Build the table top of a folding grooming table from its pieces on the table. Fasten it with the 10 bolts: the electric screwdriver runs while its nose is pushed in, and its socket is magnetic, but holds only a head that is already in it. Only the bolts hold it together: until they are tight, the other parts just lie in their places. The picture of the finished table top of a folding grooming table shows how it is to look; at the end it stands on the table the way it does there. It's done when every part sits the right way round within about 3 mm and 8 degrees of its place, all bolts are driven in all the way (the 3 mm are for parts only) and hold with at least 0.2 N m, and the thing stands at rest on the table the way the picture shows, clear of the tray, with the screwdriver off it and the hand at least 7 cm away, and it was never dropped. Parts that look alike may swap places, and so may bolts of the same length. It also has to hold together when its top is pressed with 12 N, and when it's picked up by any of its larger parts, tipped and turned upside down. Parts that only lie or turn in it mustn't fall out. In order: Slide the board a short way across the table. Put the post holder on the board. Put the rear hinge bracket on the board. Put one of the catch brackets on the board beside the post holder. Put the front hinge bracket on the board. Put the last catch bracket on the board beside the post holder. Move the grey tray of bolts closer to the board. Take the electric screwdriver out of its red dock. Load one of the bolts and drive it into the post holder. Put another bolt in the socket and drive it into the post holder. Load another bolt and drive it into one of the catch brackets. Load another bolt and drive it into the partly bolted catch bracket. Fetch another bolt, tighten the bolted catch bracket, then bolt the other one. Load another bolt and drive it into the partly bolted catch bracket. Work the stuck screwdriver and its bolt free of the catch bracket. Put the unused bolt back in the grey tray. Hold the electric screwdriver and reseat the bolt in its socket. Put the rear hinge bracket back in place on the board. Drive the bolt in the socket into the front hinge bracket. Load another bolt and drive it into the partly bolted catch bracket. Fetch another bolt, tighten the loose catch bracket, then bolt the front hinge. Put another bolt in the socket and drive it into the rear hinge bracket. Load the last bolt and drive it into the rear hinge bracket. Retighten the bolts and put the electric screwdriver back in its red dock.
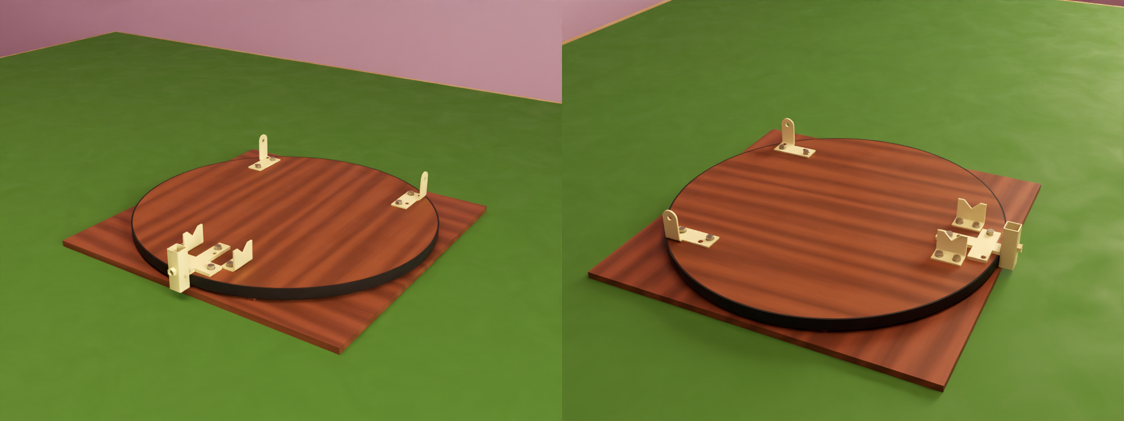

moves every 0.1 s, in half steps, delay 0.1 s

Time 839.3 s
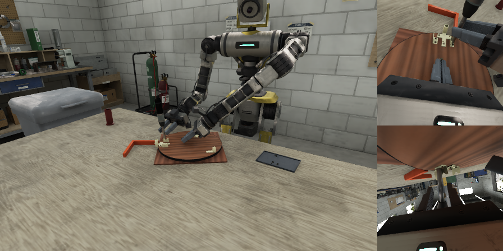C522 R466604490440540431576501435034e517586598 L489612482422562504506501600002e586530472

hold
hold
hold
hold
hold
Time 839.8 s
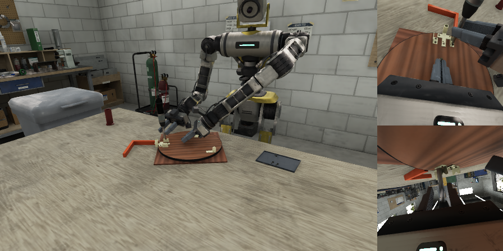C522 R466604490440540431576501435034e517586598 L489612482422562504506501600002e586530472

hold
hold
hold
hold
hold
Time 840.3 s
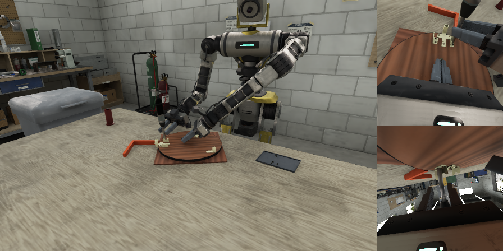C522 R466604490440540431576501435034e517586598 L489612482422562504506501600002e586530472

hold
hold
hold
hold
hold
